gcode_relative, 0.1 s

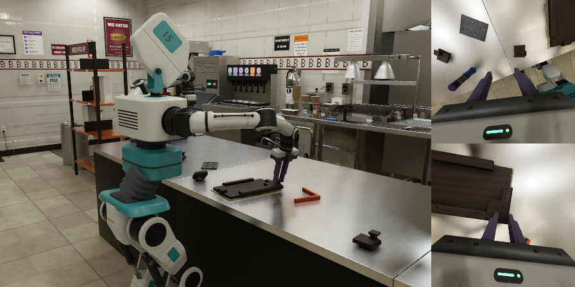R 578 -281 57, 5 26 -97, 98 -20 0, 28. L 401 207 288, 0 1 -100, -30 -95 -1, 64. Base. Camera -777 -1368 588, 64 74 -20, 75 -66 0

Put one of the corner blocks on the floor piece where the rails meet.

T1 G91 G1 X0.0 Y0.0 Z0.0 A0.0 B0.0 C0.0 S43.5
T2 G91 G1 X-1.4 Y-6.1 Z-9.0 A0.4 B0.2 C-4.1 S92.2
